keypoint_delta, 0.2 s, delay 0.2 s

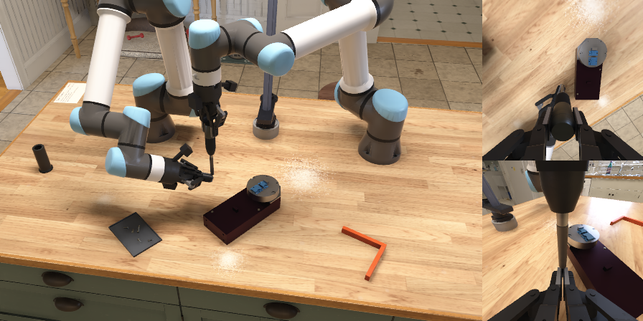R -118 912 1027, 82 48 31, 35 0 -94, 2. L -94 732 1037, 0 100 0, 67 0 -74, 30. Camera 1025, -1 64 77, 100 1 0

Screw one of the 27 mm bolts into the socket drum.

R500500500501498496498498504 L499500499483501527516500474
